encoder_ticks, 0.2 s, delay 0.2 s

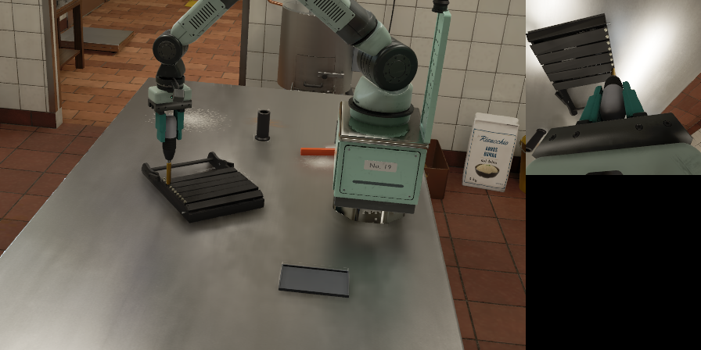R joints -23 45 -16 95 17 42 52, 513 75 178, 1 0 -100, 81 59 1, 34. Camera 143 1740 874, 7 -90 -42, -99 -11 6
1789,2556,1862,3130,2246,2528,2642,34

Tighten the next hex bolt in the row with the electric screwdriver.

1788,2561,1862,3127,2245,2530,2644,0
